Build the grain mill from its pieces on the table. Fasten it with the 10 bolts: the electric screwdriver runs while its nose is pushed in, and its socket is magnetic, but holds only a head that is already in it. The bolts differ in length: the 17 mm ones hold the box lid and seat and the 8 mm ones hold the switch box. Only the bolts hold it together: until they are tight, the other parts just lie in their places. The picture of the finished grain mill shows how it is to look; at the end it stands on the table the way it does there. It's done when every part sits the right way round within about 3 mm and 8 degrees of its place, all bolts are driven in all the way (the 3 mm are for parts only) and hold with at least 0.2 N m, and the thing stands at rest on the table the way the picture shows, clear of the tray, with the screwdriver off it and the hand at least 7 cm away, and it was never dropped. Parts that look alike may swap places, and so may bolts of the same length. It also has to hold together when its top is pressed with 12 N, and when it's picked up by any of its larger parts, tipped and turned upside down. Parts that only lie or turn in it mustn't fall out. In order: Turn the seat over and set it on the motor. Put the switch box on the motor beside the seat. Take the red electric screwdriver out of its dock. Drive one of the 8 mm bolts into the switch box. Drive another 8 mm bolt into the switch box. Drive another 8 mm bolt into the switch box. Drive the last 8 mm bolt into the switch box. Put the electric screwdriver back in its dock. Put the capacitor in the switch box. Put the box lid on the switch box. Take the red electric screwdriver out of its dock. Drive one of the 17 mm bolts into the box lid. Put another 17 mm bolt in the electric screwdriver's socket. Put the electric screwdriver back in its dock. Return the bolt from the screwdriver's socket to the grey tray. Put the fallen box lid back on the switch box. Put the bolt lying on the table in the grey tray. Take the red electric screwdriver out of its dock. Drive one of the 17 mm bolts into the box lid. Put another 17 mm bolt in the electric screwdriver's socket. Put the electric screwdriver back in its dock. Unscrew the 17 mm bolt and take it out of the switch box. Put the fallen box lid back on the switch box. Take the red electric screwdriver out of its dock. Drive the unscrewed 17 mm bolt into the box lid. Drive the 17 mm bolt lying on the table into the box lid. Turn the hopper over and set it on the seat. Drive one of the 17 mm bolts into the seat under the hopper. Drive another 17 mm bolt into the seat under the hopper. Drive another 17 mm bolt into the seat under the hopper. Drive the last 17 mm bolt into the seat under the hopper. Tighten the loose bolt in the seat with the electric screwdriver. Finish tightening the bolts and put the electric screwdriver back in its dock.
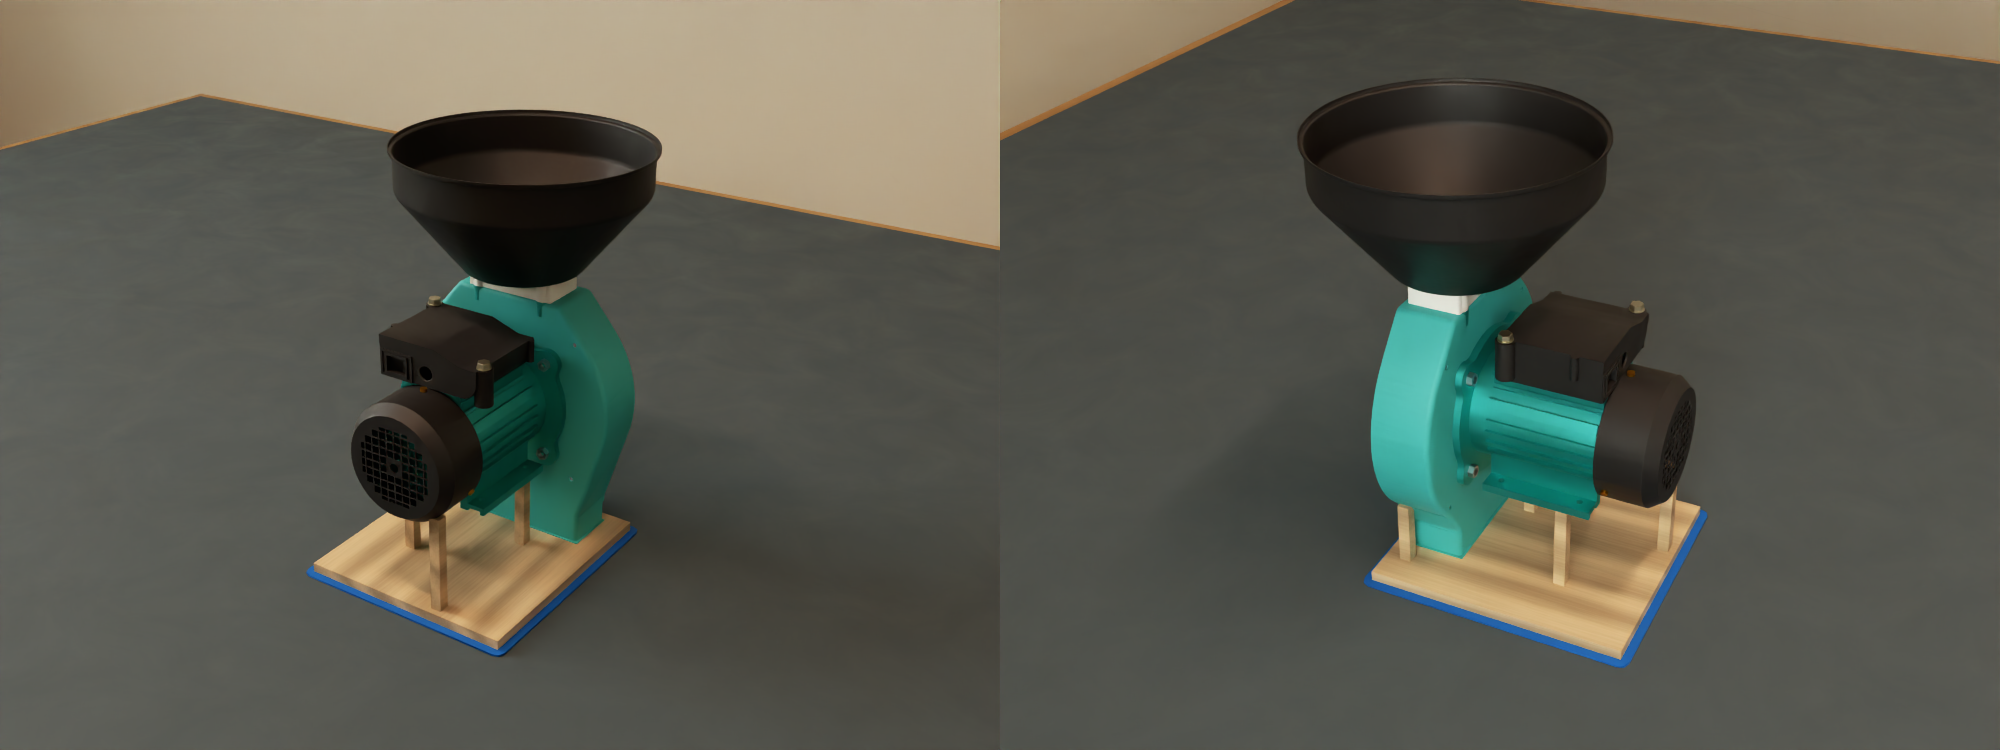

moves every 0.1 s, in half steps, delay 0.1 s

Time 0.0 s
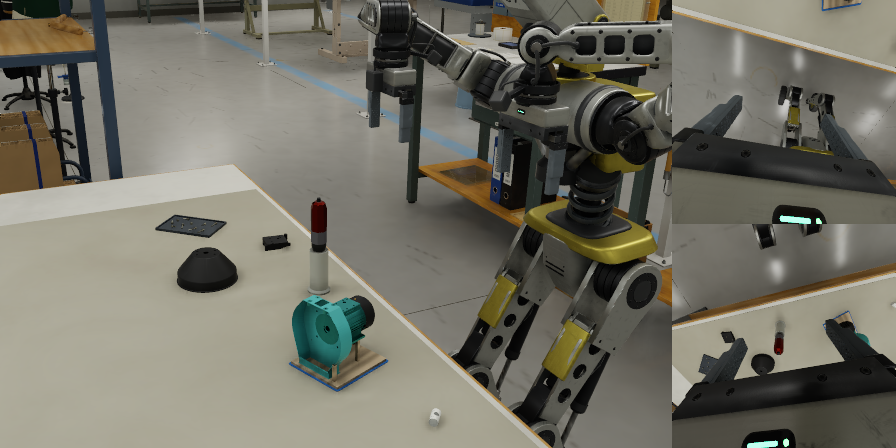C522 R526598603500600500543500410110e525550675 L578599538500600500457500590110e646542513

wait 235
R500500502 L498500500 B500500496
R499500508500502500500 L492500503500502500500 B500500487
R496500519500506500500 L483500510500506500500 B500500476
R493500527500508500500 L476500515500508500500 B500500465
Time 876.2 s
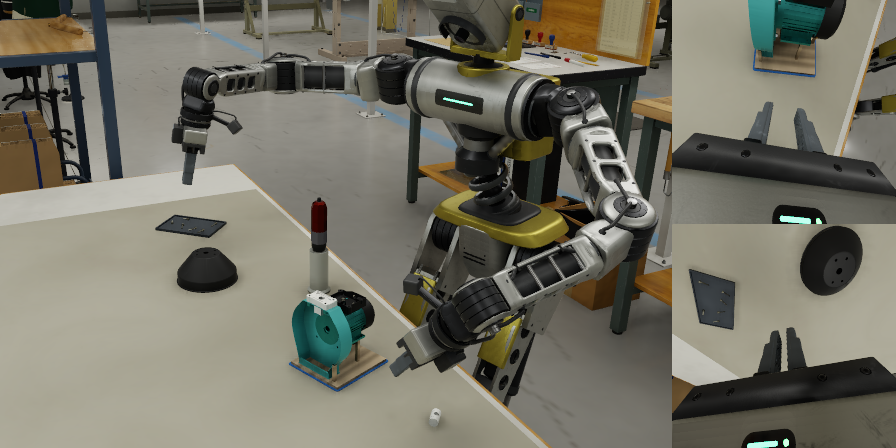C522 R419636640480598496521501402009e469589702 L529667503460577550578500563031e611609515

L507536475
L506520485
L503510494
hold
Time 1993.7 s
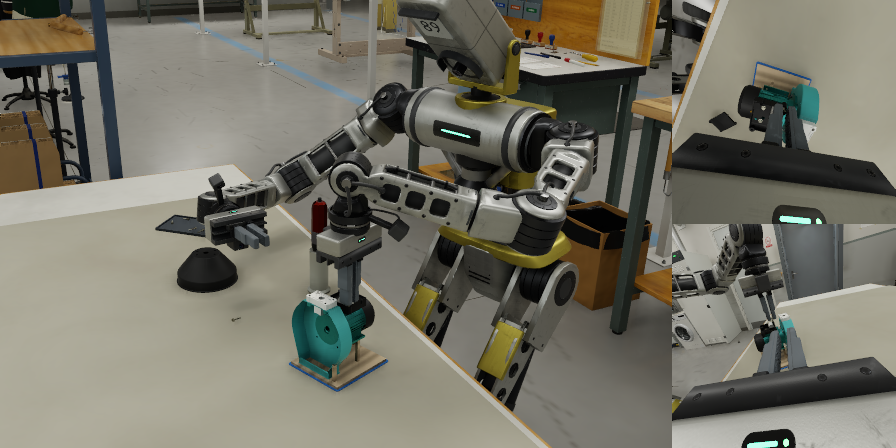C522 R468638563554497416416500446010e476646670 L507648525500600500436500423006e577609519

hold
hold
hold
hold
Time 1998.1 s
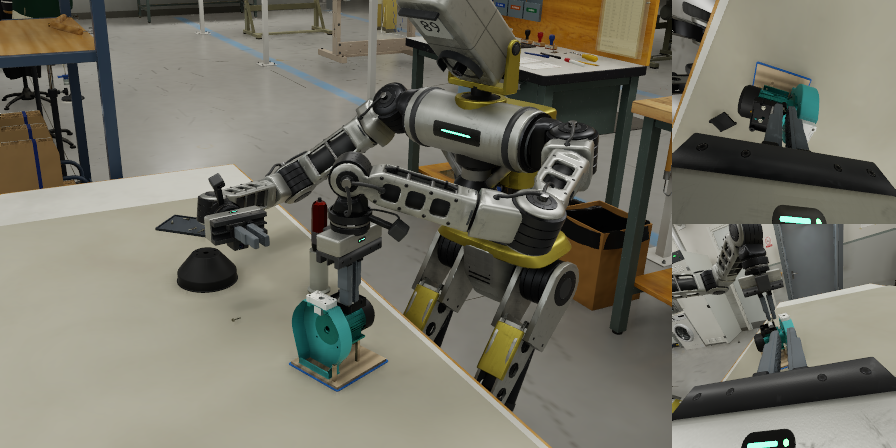C522 R468638563554497416416500446010e476646670 L507648525500600500436500423006e577609519

L500498500
L500500500
hold
L500500500500500500515
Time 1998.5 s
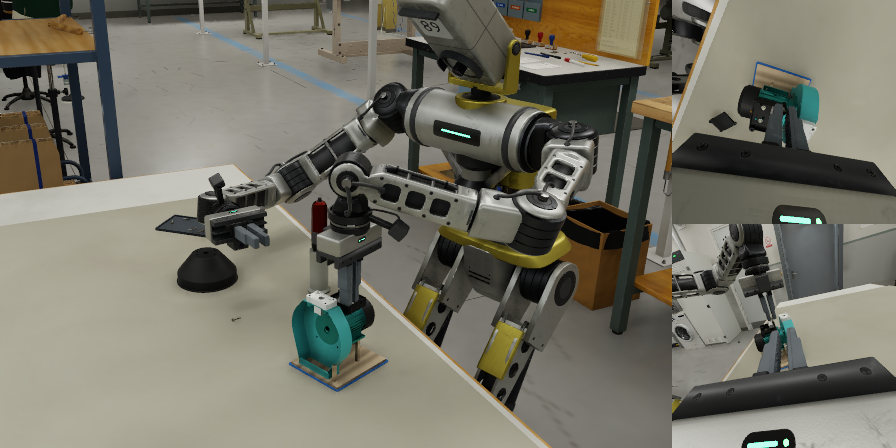C522 R468638563554497416416500446010e476646670 L507648525500600500436500423006e577609519

L500500500500500500508
hold
hold
L500502500500510500500
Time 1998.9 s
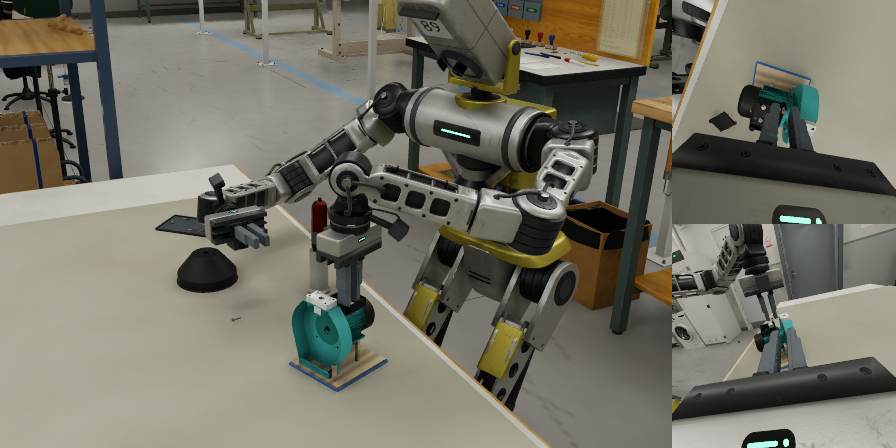C522 R468638563554497416416500446010e476646670 L507648525500600500436500423014e577609519

L502502500500552500500
L502502500500594500500e504490498
L500500500500612500500
L500498502500614500500
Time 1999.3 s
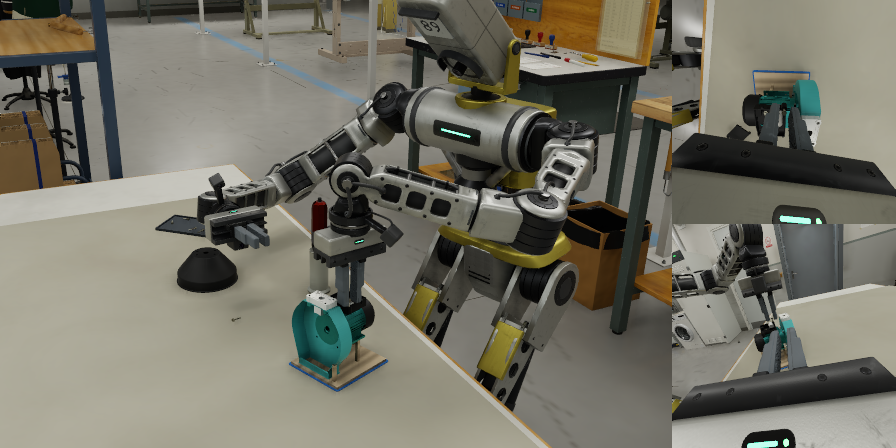C522 R468638563554497416416500446010e476646670 L507648525500600500412500452014e577608519

L500500500500614500500
L500500500500614500500
L500500500500612500500
L498500500500612500500e502488498
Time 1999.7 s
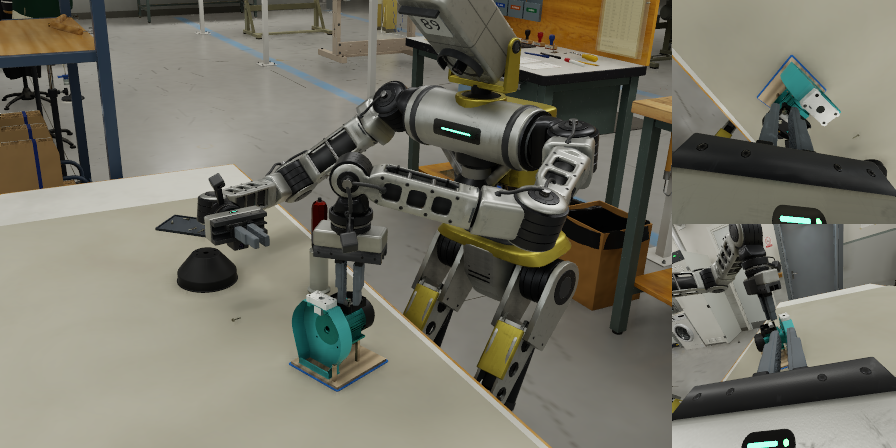C522 R468638563554497416416500446010e476645670 L507648526500600500412500547014e578607519

L500500500500614500500
L500498500500614500500
L500498500500614500500
L500500500500614500500
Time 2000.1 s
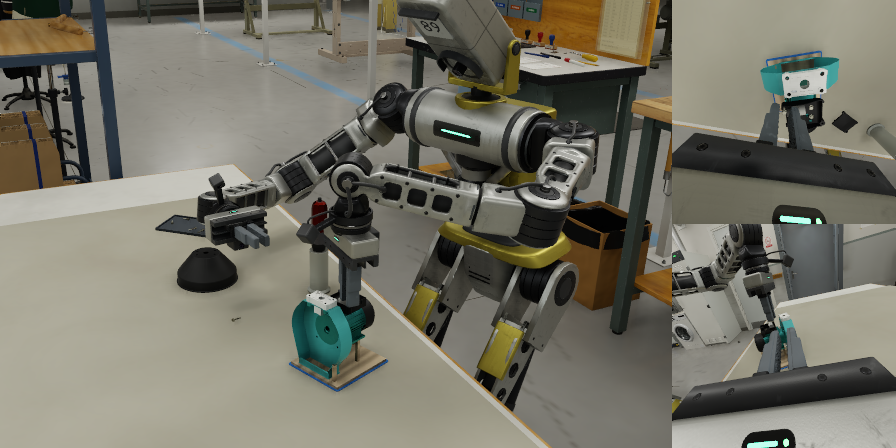C522 R468638563554497416416500446010e476646670 L507648525500600500479500598014e578606518

L500500500500612500500
L500500500500612500500e502490498
Re498502500 L500500500500614500500
L500498500500614500500
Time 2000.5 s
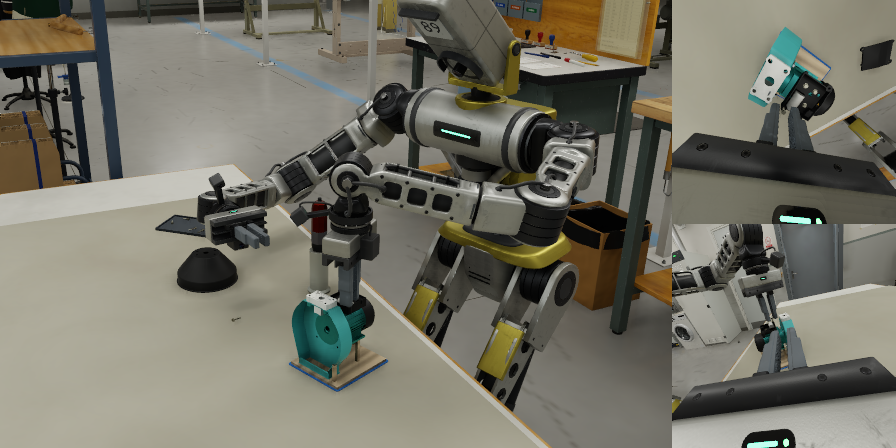C522 R468638563554497416416500446010e475647670 L507648526500600500552500585014e578605518

L500498500500614500500
L500504500500614500500
L500500500500612500500
L500500500500612500500
